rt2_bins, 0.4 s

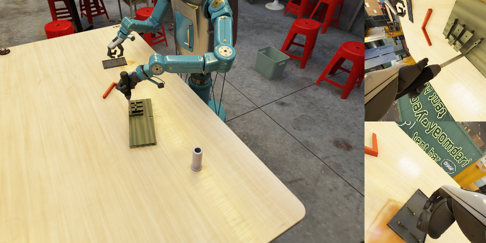R 515 -213 35, 3 -1 -100, 99 -13 3, 4, tips 18 33 107, 18 60 108, 7 44 74. L 673 345 178, 82 26 -51, -21 96 16, 0, tips 65 -96 79, 21 -35 78, 4 -33 69. Base. Camera 839 1181 833, -36 -61 -71, -87 50 1

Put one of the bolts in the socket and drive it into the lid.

0 128 128 128 128 128 128 246 128 128 128 128 128 128 128 128 128 128 128 126 128 128 128 255 128 128 128 128 128 128 128 128 128 128 128 128
